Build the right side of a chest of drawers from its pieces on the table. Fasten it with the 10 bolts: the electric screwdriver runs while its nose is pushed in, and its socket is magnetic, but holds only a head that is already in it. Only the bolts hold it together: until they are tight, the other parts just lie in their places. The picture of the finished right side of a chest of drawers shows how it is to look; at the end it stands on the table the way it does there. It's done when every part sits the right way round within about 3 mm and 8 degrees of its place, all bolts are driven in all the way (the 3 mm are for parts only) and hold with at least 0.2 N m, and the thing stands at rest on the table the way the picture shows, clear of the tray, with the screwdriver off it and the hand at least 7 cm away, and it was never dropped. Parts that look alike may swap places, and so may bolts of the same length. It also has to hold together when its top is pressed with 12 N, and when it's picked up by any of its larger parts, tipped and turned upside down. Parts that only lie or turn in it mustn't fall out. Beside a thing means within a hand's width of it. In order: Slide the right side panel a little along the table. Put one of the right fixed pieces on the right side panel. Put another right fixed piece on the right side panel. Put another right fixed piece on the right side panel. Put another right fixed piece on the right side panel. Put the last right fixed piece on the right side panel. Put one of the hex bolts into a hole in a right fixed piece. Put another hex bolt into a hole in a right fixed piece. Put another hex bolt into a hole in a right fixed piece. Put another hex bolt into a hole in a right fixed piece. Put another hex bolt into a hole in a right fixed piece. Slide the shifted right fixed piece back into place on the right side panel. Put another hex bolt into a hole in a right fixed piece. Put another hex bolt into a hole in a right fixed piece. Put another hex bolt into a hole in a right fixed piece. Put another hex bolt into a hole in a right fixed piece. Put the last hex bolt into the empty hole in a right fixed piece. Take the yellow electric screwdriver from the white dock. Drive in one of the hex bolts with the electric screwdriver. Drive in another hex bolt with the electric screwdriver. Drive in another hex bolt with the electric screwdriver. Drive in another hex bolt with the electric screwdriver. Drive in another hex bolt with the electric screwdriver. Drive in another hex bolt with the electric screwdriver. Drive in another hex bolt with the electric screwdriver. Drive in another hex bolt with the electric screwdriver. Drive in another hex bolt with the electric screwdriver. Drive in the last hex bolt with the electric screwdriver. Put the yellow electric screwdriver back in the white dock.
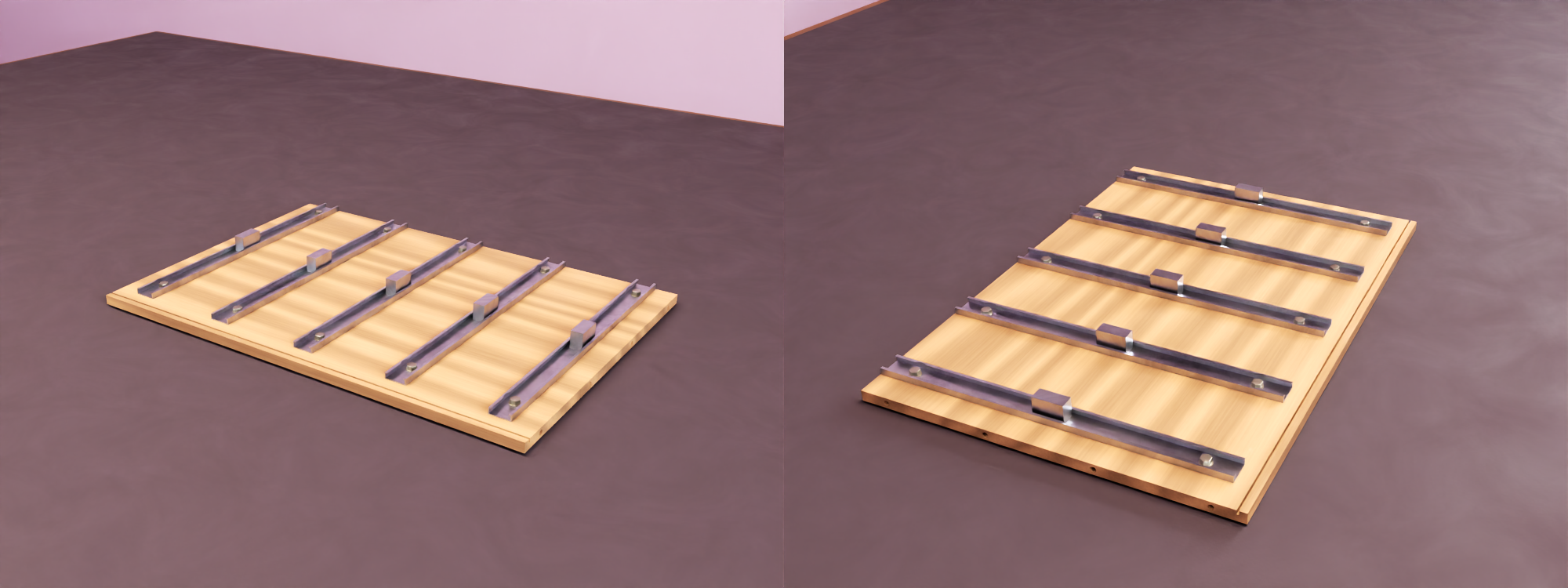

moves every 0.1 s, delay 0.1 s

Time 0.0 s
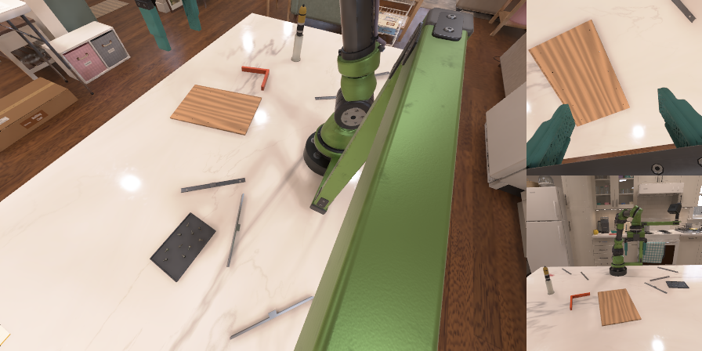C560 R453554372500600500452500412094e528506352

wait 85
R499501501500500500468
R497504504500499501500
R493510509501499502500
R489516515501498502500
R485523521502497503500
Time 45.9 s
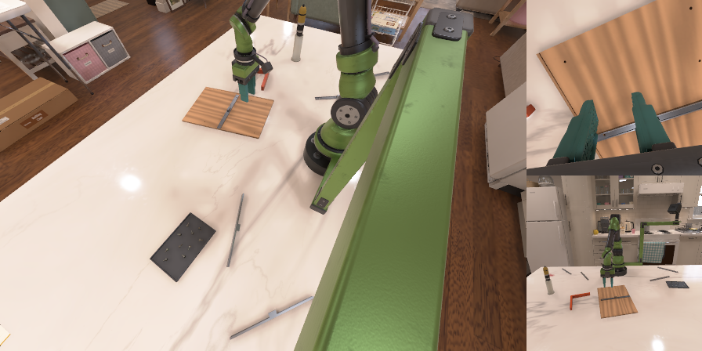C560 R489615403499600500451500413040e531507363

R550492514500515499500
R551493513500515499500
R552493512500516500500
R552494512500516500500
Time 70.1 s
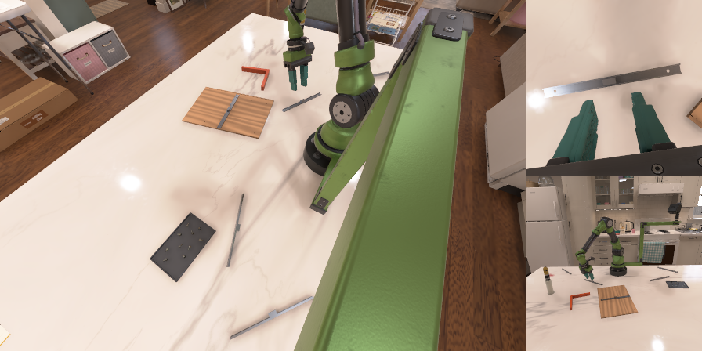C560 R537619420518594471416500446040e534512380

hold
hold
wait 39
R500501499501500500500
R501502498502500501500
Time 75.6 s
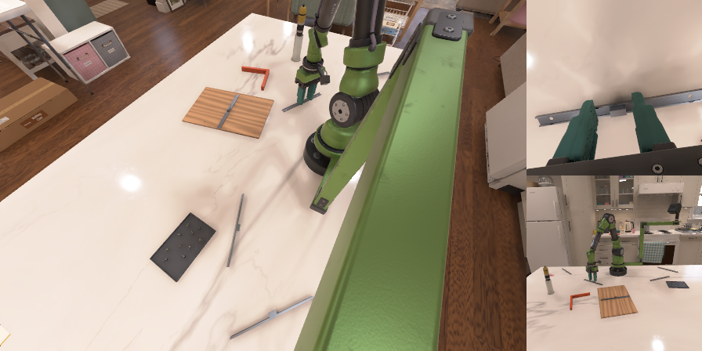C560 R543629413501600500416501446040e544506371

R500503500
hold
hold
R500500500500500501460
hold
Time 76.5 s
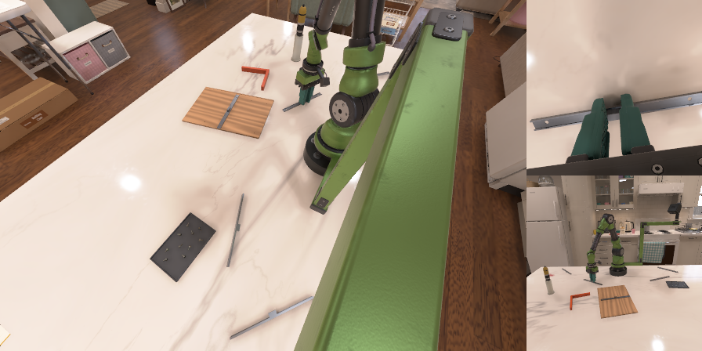C560 R543630413500600500416500446017e544506372

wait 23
R500499500
R499497500
R498492499
R497487499500499500500
R493483498500496500500
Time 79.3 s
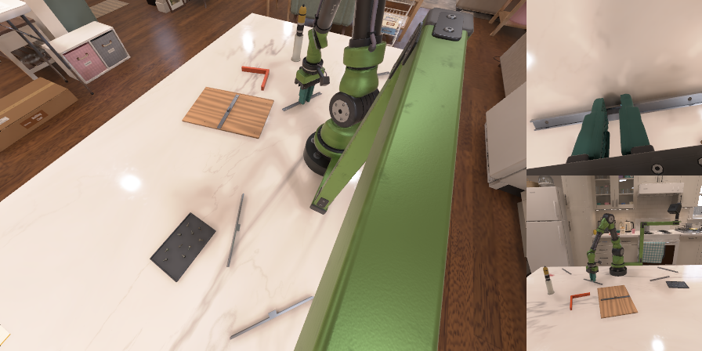C560 R543628412500600500416500446017e544506371

R485480496500493500500
R476480492500489500500
R467483488500485500500
R461486484500482500500
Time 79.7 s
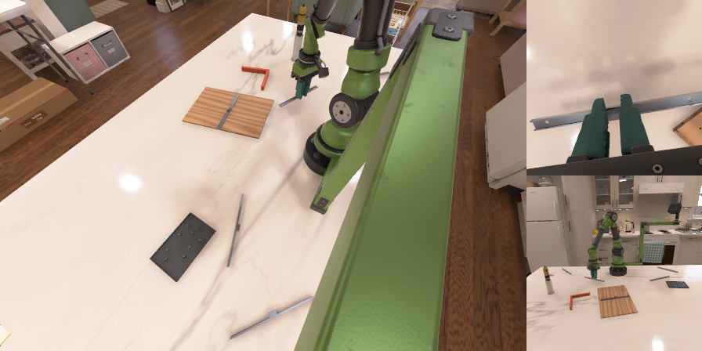C560 R535619410500600501423501436017e547502360

R457489481499481500500
R456493479499480500500
R457497478500479501500
R459501476500480501500
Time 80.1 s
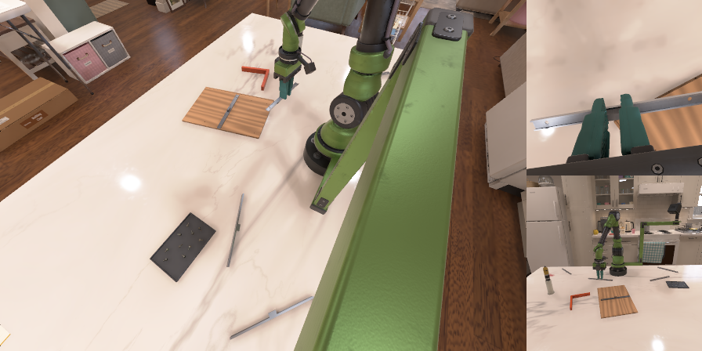C560 R519616403501600500441501419017e546502357

R463506475500482501500
R469510478500485500500
R479511484499489500500
R488510490499493500500
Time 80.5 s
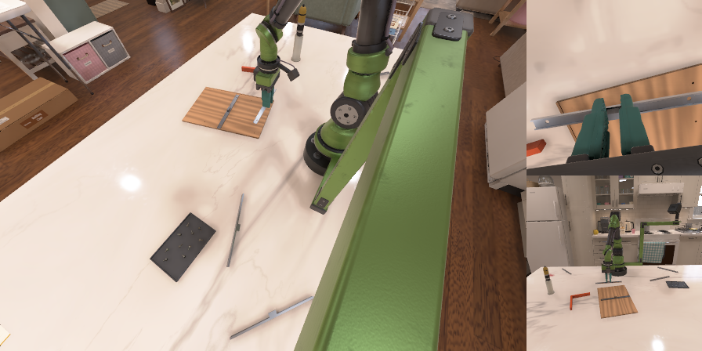C560 R502618392501600501467501406017e539503358

R495508494500497501500
R499506497
R500503499
R500501500500500500500
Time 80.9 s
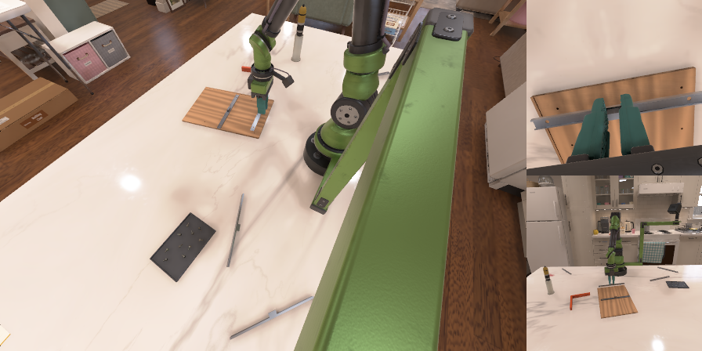C560 R500621390500600500471500404017e537504358

hold
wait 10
R500501500
R500503500
R501507499
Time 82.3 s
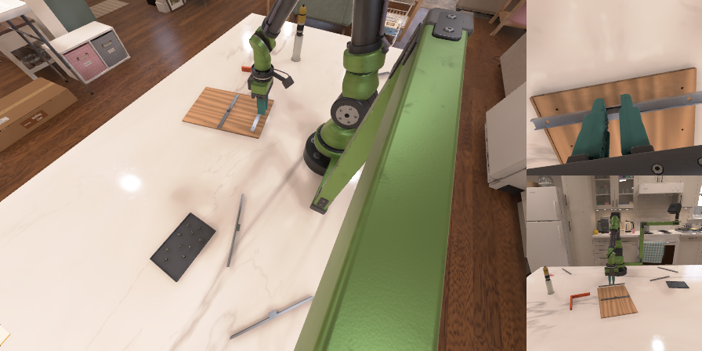C560 R500622390500600500471500404017e537504359

R501511499
R500512499
R500510499
R500507499
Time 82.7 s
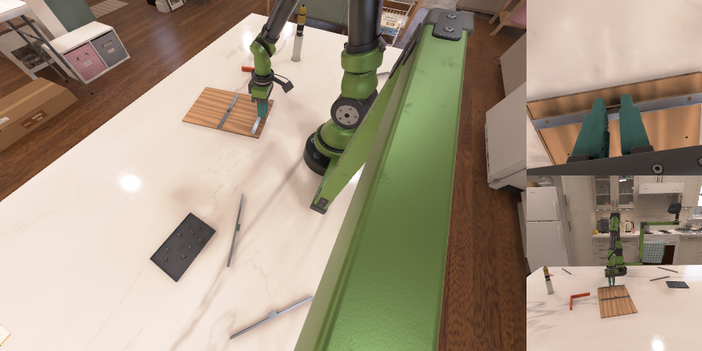C560 R500626389500600500471500404017e534505361

R500504500
R500502500
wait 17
R500500499500499500500
hold
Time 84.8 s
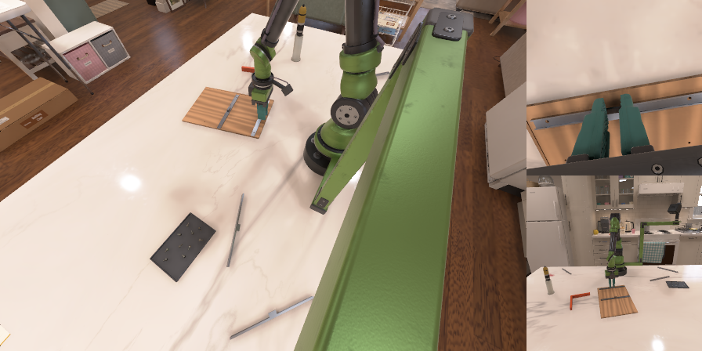C560 R500628389500600500471500404017e533506361

hold
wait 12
R500500500500500500517
hold
R501500500
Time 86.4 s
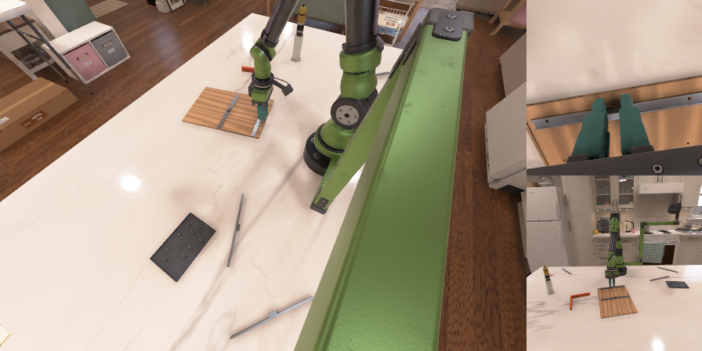C560 R500628389500600500472500404017e533506361

hold
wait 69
R500499500500500500506
R499496500
R498492497
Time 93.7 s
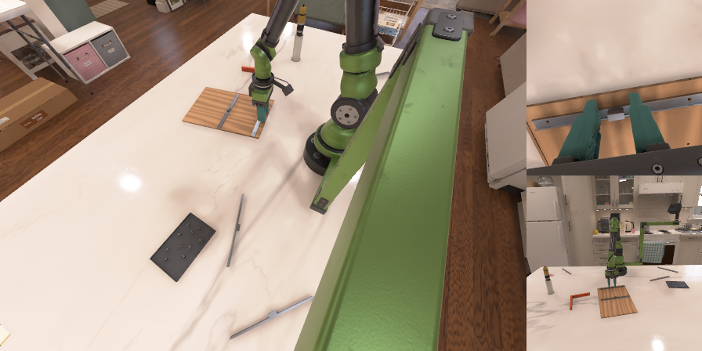C560 R500627389500600500472500404034e534505361

R496488492
R493485484
R487482475500499500500
R484481466500498500500
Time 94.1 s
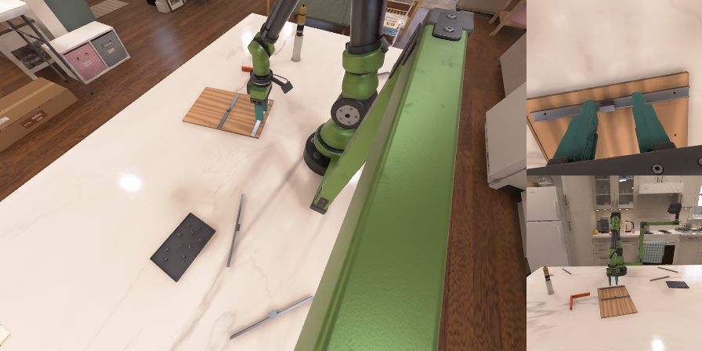C560 R499623385500600500472500404040e537504357

R483481457500498500500
R484484452499498500500
R485487451499498500500
R486489451500498500500
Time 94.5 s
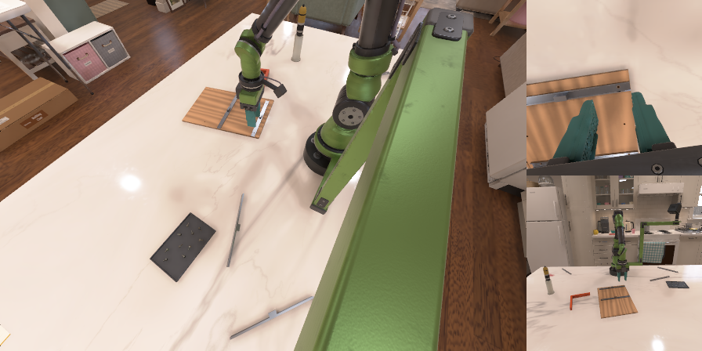C560 R492615368500600501475501403040e542501350

R488492449500498500500
R490494449499498500500
R491496448499498500500
R492498447499498500500
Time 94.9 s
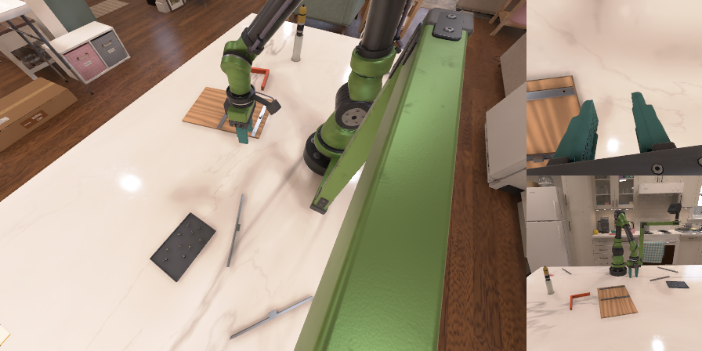C560 R487611347500600501477501403040e544501346

R495498447499497500500
R496499448
R496501448500498500500
R496503447500498500500
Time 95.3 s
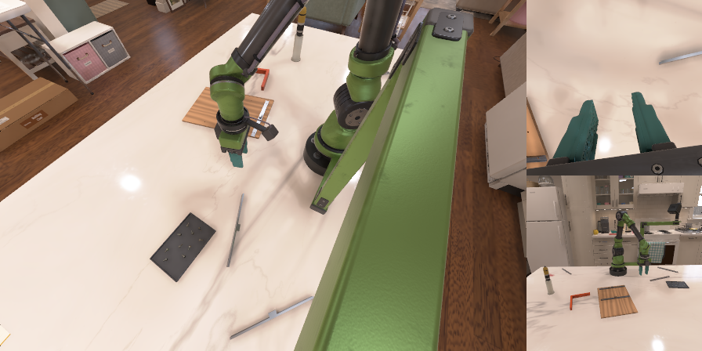C560 R484610325500600501481500402040e540502343

R496503447499498500500
R494504448499498500500
R493506449499498500500
R493507454499498500500
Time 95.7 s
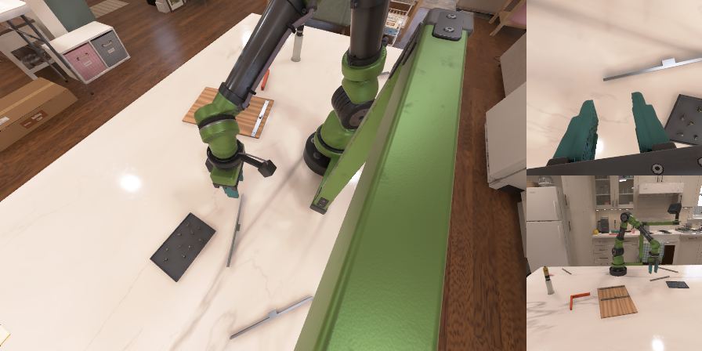C560 R482611302500600501484501401040e530505337

R493508463
R494509475500499501500
R496508486
R498505493
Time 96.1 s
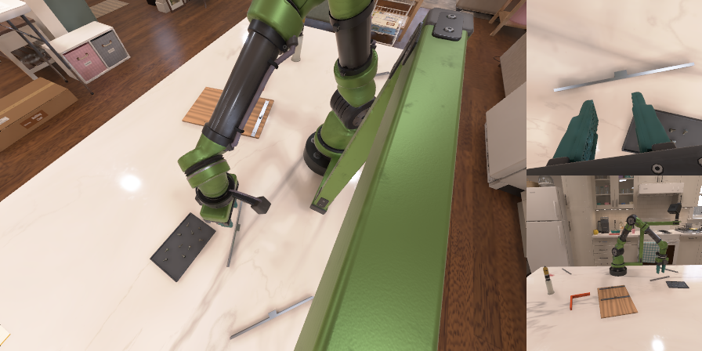C560 R479615286500600501486501401040e522510330

hold
hold
hold
hold
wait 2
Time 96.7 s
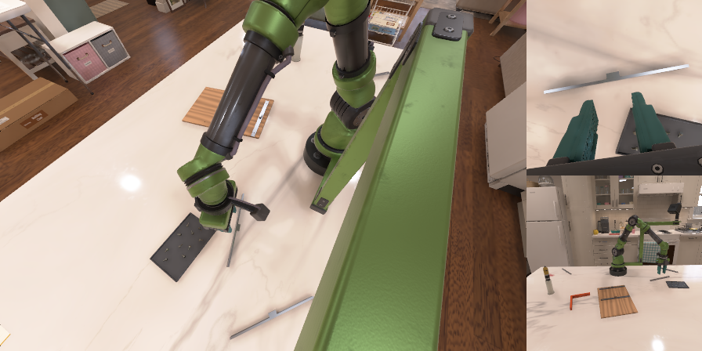C560 R479616284500600500486500401040e520511329

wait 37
R500501500
R503503500
R508506499
R514511497
R518515496
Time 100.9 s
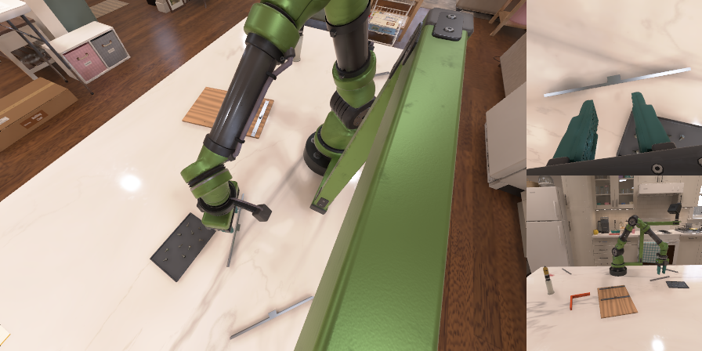C560 R481618284499600500486500401040e521511328

R520518497500499499500
R518518498
R511517498
R504515499
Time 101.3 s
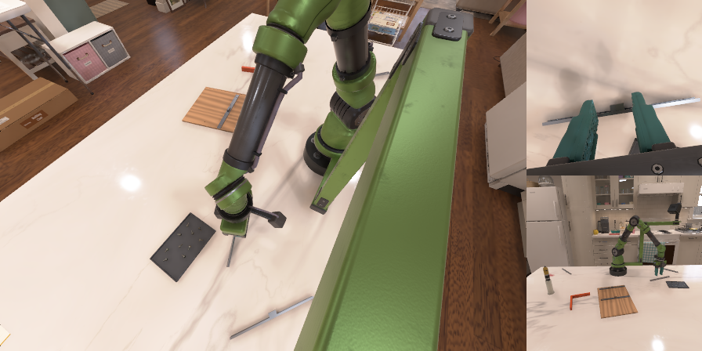C560 R489626283500600500487500401040e520512325

R497511501
R493506502
R489502503
R488500503
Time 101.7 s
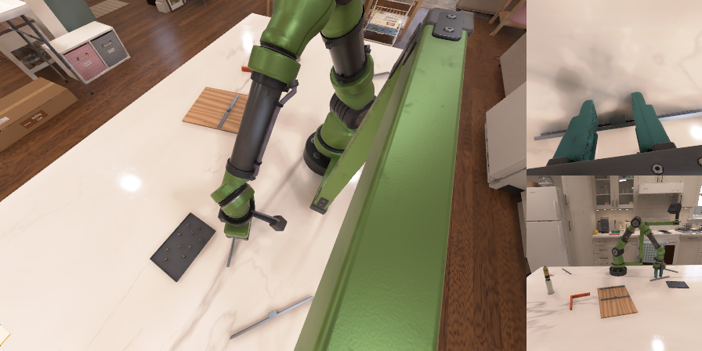C560 R487629283500600500487500401040e517514324

R486499502
R486499501
R486500501
R488500502
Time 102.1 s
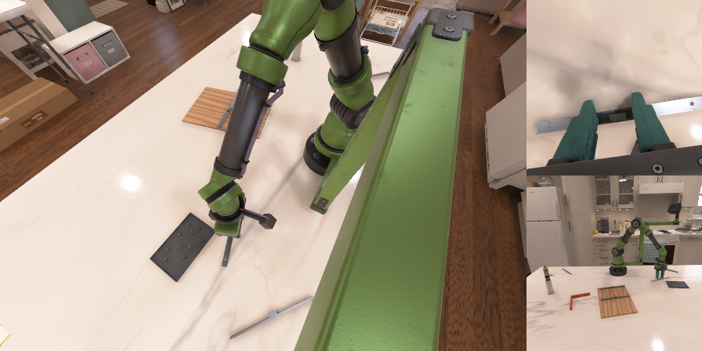C560 R482629284500600500487500401040e515515325

R491500501
R495500500
R497500500
hold
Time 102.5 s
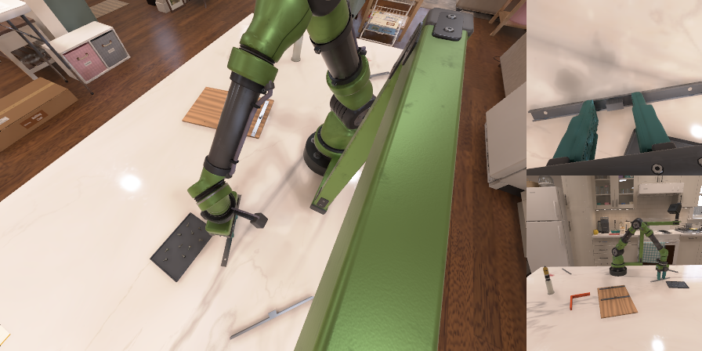C560 R478629284500600500487500401040e513516325

R500500500
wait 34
R501500500
R502501500
R504501499
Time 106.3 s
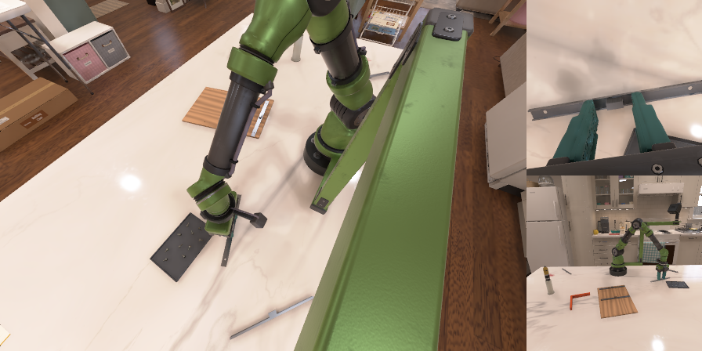C560 R478629284500600500487500401040e513516325

R507501499
R507500499
R506500499
hold
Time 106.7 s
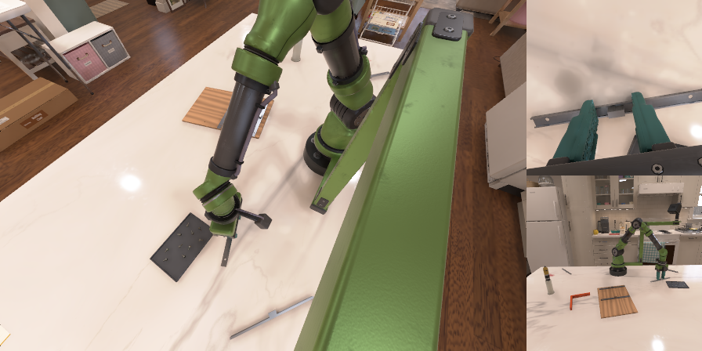C560 R481630284500600500487500401040e514516325

R501501500
R500501500500500500460
hold
hold
hold
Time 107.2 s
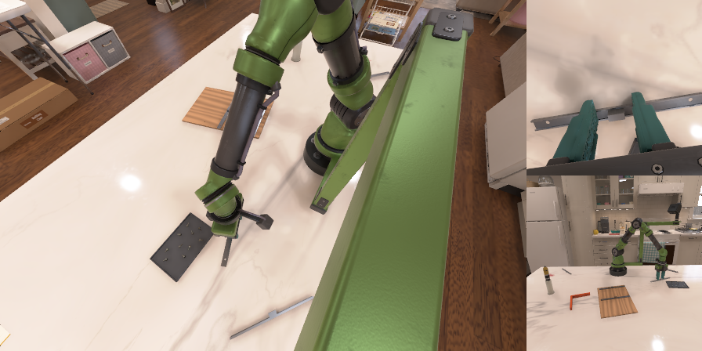C560 R481630284500600500487500401040e514516325

hold
hold
hold
hold
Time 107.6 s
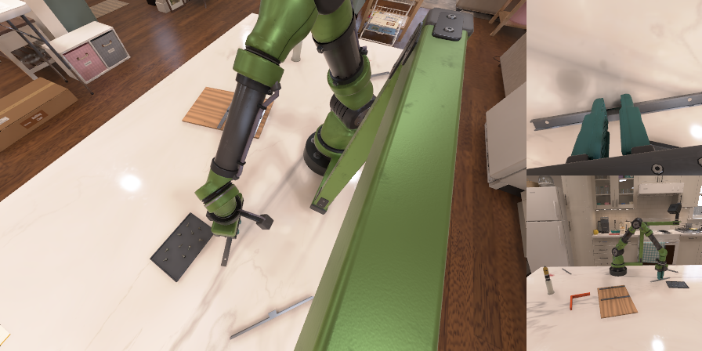C560 R481630284500600500487500401017e514516325

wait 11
R500499500
R501496500
R501491500
R500486503
R497482509500501500500
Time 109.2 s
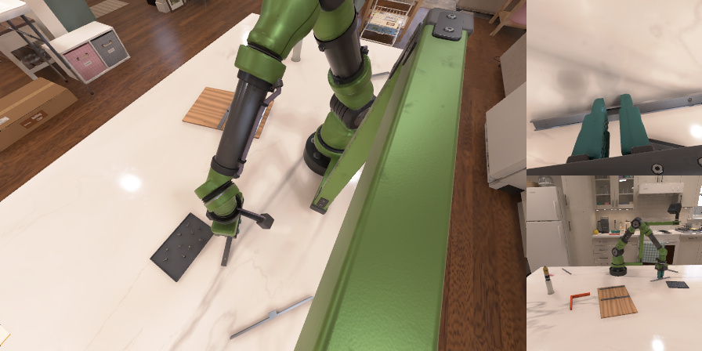C560 R481628284500600500487500401017e515515325

R493479519
R489480529500501500500
R486484539500501500500
R484488544500502500500
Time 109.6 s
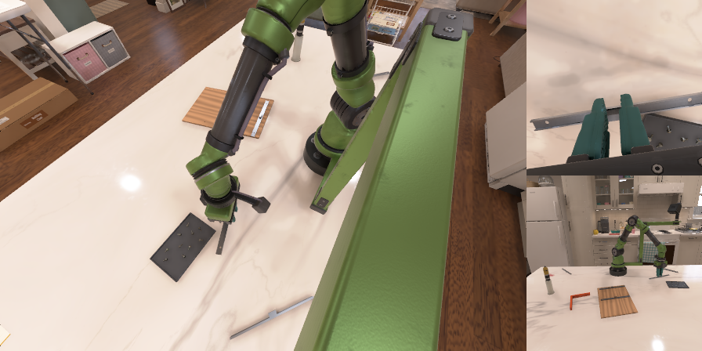C560 R479620291500600500485500401017e520510331

R482490547
R481491548501502500500
R482491549
R483491549500502500500
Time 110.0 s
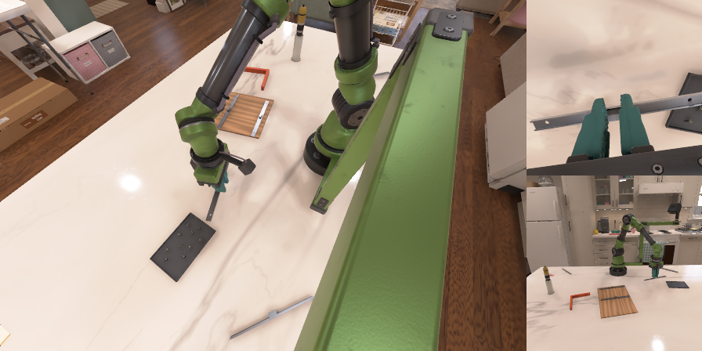C560 R471615311500600500483500401017e523508340

R483492550500502500500
R483493549
R481495548501502500500
R480497548
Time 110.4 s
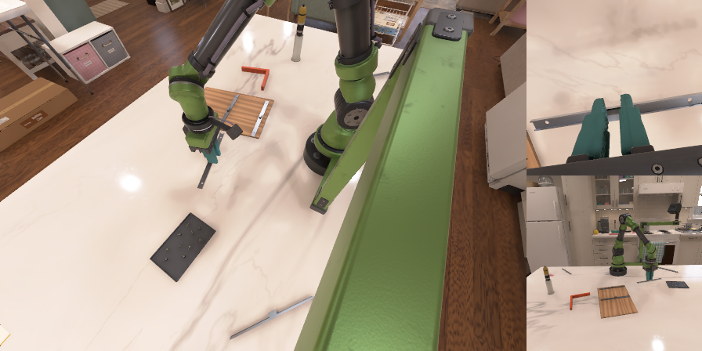C560 R464612332500600500481500402017e524507347

R480498549500502500500
R481498550
R482500550501502501500
R484503550501502501500
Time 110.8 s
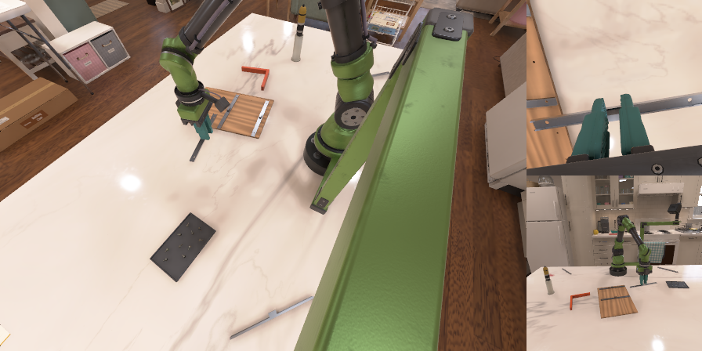C560 R455611355500600500478500402017e518511355

R484504550500502500500
R484504551
R484504551500502500500
R484505551
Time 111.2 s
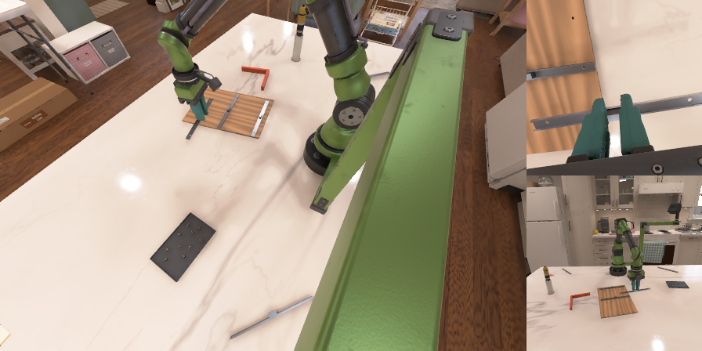C560 R449612374501600500476500403017e514515362

R484506550501502501500
R484508548
R485510544500502500500
R487512538
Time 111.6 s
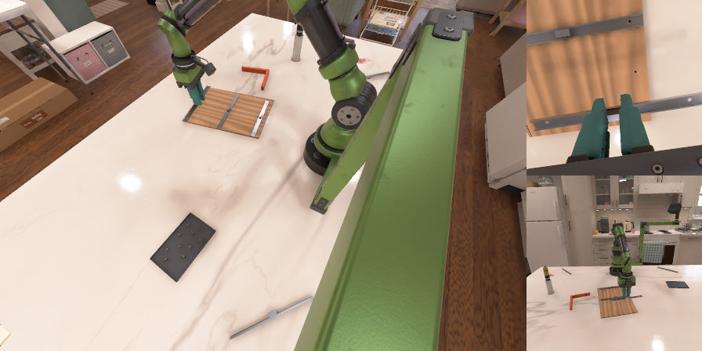C560 R442615395500600500473500404017e507523371

R490513529
R493513518501500501500
R496510508
R498506502
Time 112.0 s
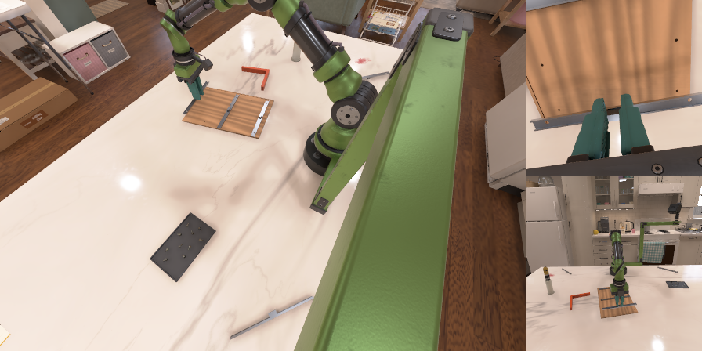C560 R437620409500600500472500404017e502533378

hold
R499500499
hold
hold
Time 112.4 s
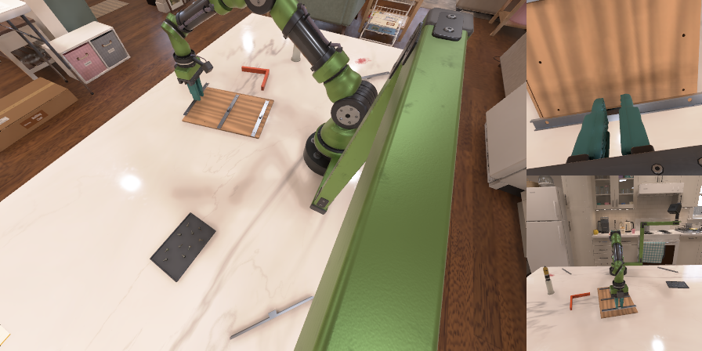C560 R437621409500600501472501404017e502534378

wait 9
R500501500
R500503500
R500507500
R500511499500501500500
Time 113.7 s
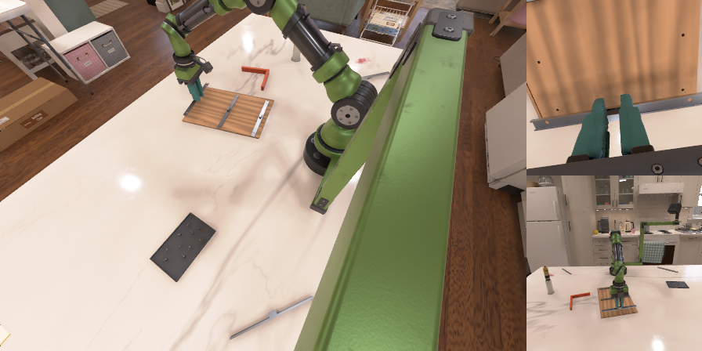C560 R437622409500600501472501404017e501534378

R501513498
R501512499
R500508500
R500504500
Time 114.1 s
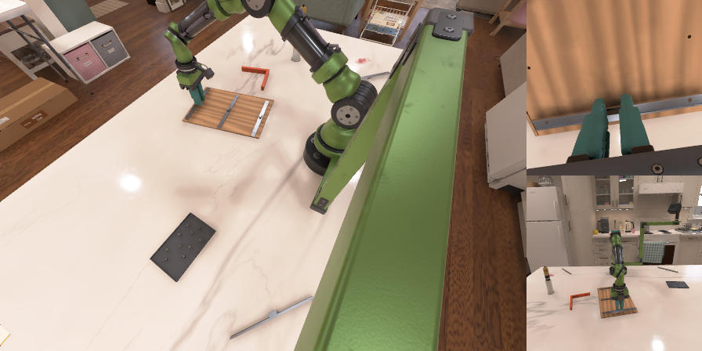C560 R437627408500600501471501404017e500536379

R500502499
hold
hold
R500501500
hold
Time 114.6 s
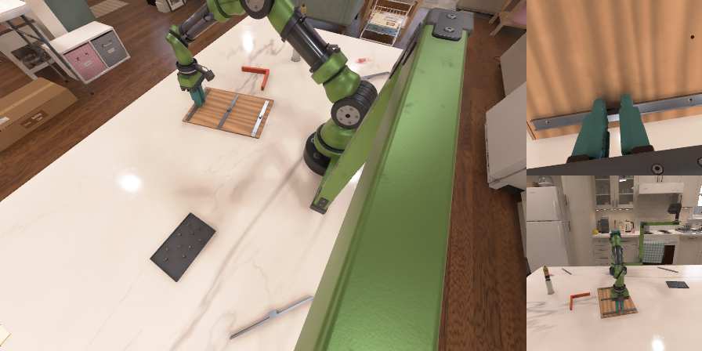C560 R437628408500600501471501404017e500536379

hold
hold
hold
hold
hold
hold
hold
hold
hold
hold
hold
hold
R499501499
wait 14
R500501500500500500517
hold
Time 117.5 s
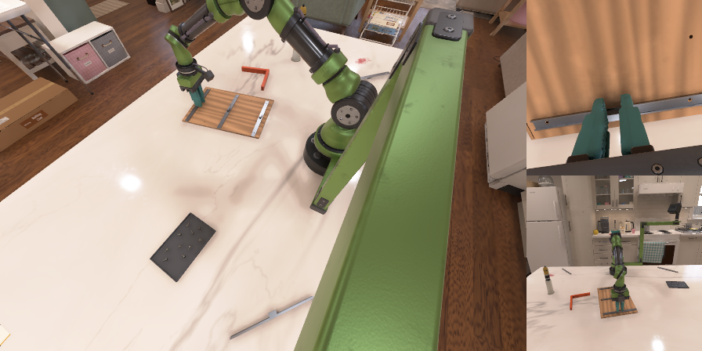C560 R437628408500600501471501404017e500536379

hold
hold
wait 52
R500499500500500500506
R500497500
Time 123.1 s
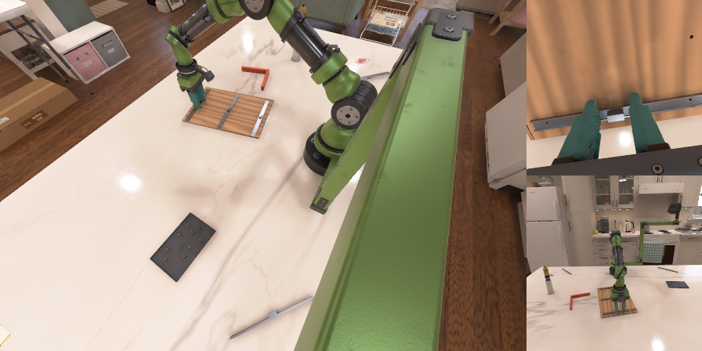C560 R437628408500600501471501404034e500536379

R501494500
R502489495
R504485488500501500500
R508484478500502499500
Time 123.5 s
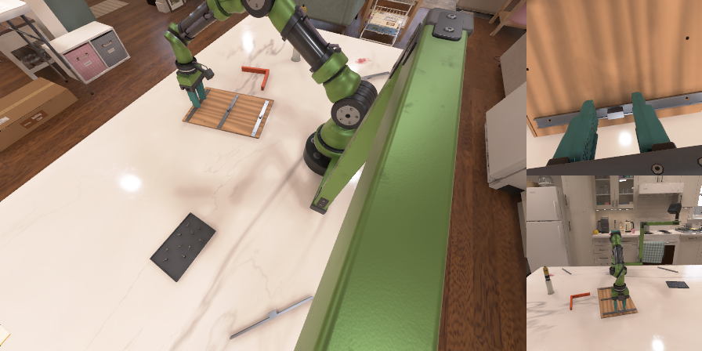C560 R437626407500600501471501404040e501534378

R511485469499503499500
R514487461499503499500
R518490457499504498500
R519492453499504498500
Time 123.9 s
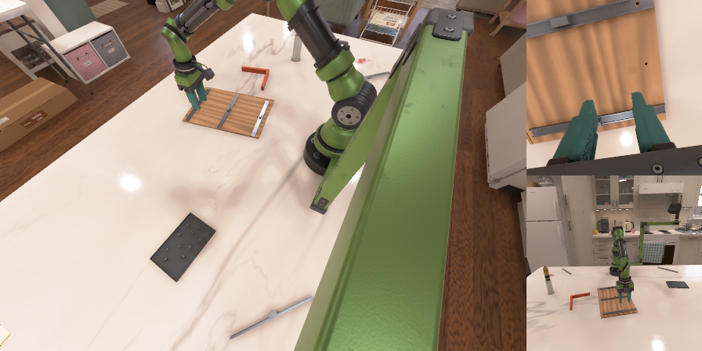C560 R442619395501600500467500405040e505525371

R518493451499505498500
R517492450499505498500
R517491451499505498500
R517490452499505498500
